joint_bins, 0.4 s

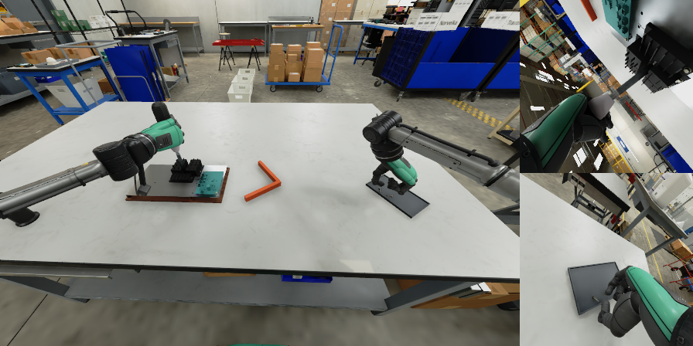R joints 86 49 -75 82 54 -114 134, 567 -369 28, 2 5 -100, -30 -95 -5, 3, tips 17 34 106, 18 60 108, 6 44 74, -10 40 66, -21 39 59. L joints 71 70 -66 112 0 -35 -11, 677 307 161, 85 51 -12, -49 86 13, 0, tips 15 -62 116, 21 -47 118, 3 -29 113, -9 -36 73, -23 -36 70. Torso joints 151. Base. Head 2 29. Camera 200 3 433, 73 2 -69, 3 -100 -1

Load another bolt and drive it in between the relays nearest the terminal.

128 128 128 128 128 128 128 8 128 128 128 128 128 128 128 128 128 128 128 128 128 128 128 127 128 128 128 126 128 129 1 128 128 128 128 128 128 128 128 128 128 128 128 128 128 128 128 128 128 128 128 128
